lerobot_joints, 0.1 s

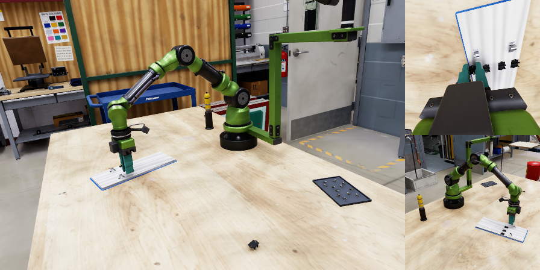R joints -5 45 1 80 -19 64 -25, 509 51 41, 0 0 -100, 24 -97 0, 17. Camera 621 1013 473, -38 -86 -33, -90 43 -8
{"j1.pos": -5.3, "j2.pos": 45.4, "j3.pos": 0.9, "j4.pos": 79.5, "j5.pos": -18.6, "j6.pos": 64.2, "j7.pos": -24.9, "grip.pos": 18}

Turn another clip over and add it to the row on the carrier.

{"j1.pos": -5.3, "j2.pos": 44.8, "j3.pos": 1.0, "j4.pos": 82.2, "j5.pos": -17.9, "j6.pos": 61.8, "j7.pos": -24.0, "grip.pos": 12}
